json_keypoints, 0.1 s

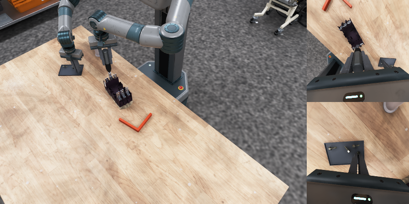R 637 -115 15, 0 0 -100, -57 82 0, 5. L 563 159 230, -1 -4 -100, 87 -50 1, 29. Base. Camera 1005 968 1083, -41 -42 -81, -72 70 0
{"right": {"points": [637.0, -114.5, 135.0, 644.1, -124.8, 15.0, 630.0, -104.3, 15.0]}, "left": {"points": [564.3, 164.6, 349.6, 584.0, 147.0, 230.0, 541.7, 171.5, 229.4]}, "base": [0.0, 0.0, 0.000]}

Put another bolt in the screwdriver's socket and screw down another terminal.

{"right": {"points": [636.5, -114.5, 134.0, 642.3, -122.6, 14.0, 631.0, -106.1, 14.0]}, "left": {"points": [564.3, 157.5, 347.7, 571.4, 150.0, 227.7, 554.0, 160.1, 227.8]}, "base": [0.0, 0.2, 0.000]}
